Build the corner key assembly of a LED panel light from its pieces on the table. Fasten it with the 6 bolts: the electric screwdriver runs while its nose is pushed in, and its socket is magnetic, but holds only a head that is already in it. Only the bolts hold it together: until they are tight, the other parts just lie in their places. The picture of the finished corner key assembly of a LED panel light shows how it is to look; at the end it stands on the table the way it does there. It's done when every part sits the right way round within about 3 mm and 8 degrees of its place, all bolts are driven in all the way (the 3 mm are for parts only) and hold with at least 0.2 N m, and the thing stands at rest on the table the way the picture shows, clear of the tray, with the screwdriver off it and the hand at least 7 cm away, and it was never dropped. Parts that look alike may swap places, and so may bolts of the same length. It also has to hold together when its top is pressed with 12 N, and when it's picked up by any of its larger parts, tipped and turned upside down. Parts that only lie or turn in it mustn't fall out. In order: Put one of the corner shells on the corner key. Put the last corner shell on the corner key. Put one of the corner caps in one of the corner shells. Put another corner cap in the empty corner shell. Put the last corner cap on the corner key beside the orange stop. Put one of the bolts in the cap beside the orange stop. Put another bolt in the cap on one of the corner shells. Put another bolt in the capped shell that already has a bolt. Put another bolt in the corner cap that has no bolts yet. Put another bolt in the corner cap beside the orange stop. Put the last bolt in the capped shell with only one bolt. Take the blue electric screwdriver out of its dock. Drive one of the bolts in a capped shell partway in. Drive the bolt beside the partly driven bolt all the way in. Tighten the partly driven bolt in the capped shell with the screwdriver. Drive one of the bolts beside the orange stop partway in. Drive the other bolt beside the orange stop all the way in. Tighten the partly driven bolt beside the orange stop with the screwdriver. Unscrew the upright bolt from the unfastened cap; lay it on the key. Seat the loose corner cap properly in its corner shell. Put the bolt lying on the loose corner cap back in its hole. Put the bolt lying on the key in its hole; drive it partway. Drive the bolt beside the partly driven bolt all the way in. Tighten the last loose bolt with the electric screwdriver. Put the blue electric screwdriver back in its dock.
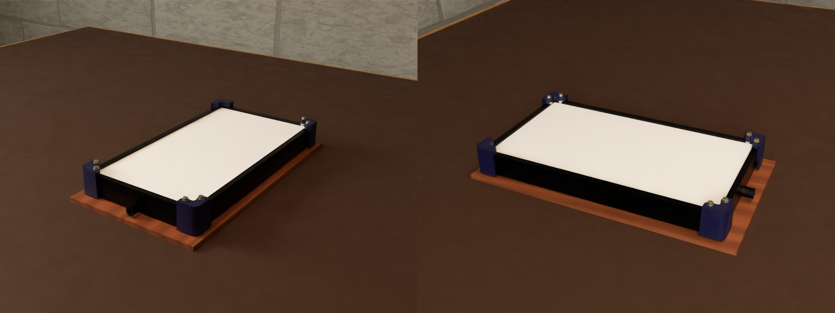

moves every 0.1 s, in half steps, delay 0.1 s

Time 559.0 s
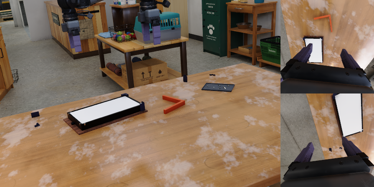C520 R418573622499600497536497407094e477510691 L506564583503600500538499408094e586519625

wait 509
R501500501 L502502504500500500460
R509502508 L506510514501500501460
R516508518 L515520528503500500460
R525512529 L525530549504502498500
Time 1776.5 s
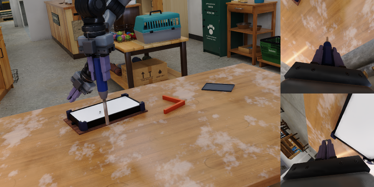C520 R410618583435575511568564463006e464533649 L465568485502600500591498458030e517469445

R500500500524474492500
R500502500523472494500
R499502499523472494500
R499500499524474492500
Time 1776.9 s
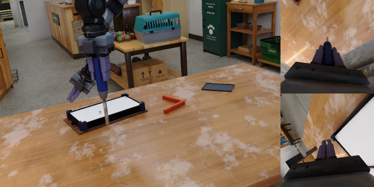C520 R410618582436576511576564490006e462530647 L465568485502600500591498458030e517469445

R500500500524474492500
R500498500524472492500
R499500501522472491500
R500500500522474491500e488482483
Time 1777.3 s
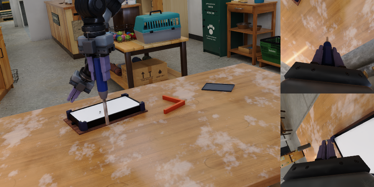C520 R410619582438578512579560515006e461528645 L465568485502600500591498458030e517469445

R500498500524474492500
R499498499524474492500
R500500500522474491500
R501502501522472491500
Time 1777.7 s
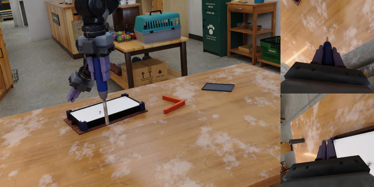C520 R410619581441579514576550541006e458525642 L465568485502600500591498458030e517469445

R501500501522472491500
R500500500524474492500
R500500500524474492500
R500500500522472491500
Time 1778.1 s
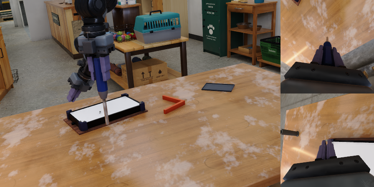C520 R411619581443581516567534566006e457521637 L465568485502600500591498458030e517469445

R499500501522472491500
R499502501522474491500
R499502499522474491500
R500504500522474491500
